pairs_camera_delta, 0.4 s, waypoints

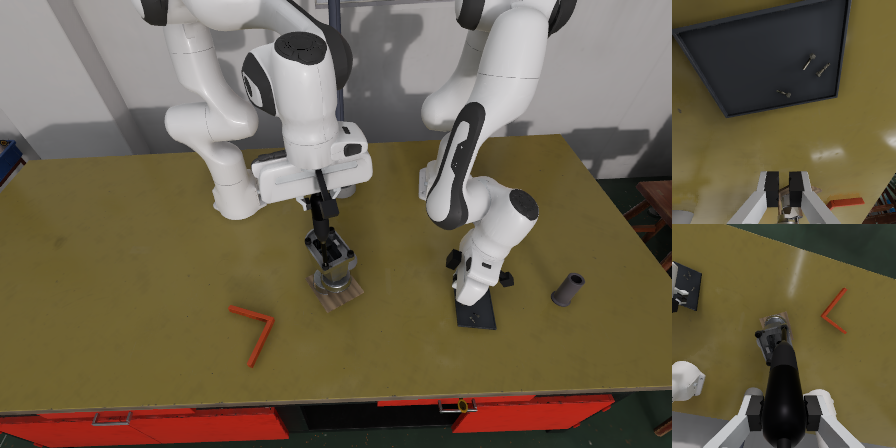R -33 -44 678, 5 67 74, -96 23 -15, 33. L 308 142 918, -23 65 72, -29 66 -69, 8. Camera 884, -4 -67 -74

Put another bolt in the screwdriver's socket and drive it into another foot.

R: position x=+0 y=-1 z=+0 rotation rx=+0.0 ry=-0.3 rz=+0.0 grip=-32 | L: position x=+11 y=+11 z=+6 rotation rx=-4.9 ry=+20.5 rz=+15.7 grip=+1
